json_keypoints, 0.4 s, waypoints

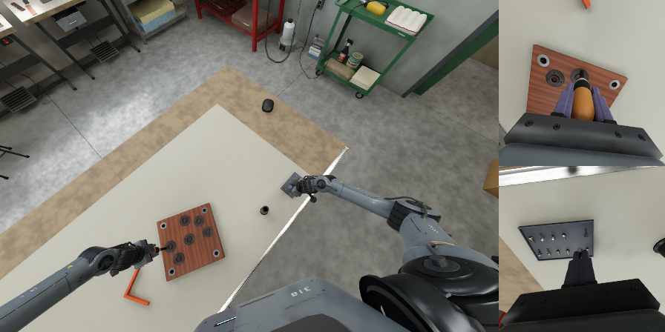R 360 -324 62, 22 12 -97, -57 82 -3, 3. L 264 436 159, 0 1 -100, 98 21 0, 31. Base. Camera 213 -17 1024, 35 -11 -93, -30 -95 0
{"right": {"points": [333.1, -338.9, 178.2, 366.1, -333.6, 62.4, 353.2, -315.1, 61.7]}, "left": {"points": [264.1, 434.1, 279.4, 289.5, 441.0, 159.5, 239.3, 430.2, 159.3]}, "base": [0.0, 0.0, 0.000]}

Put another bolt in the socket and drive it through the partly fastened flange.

{"right": {"points": [309.5, -291.6, 192.3, 361.2, -268.4, 86.0, 343.3, -261.2, 80.8]}, "left": {"points": [264.8, 386.7, 317.6, 276.5, 388.2, 197.7, 256.7, 383.9, 197.5]}}
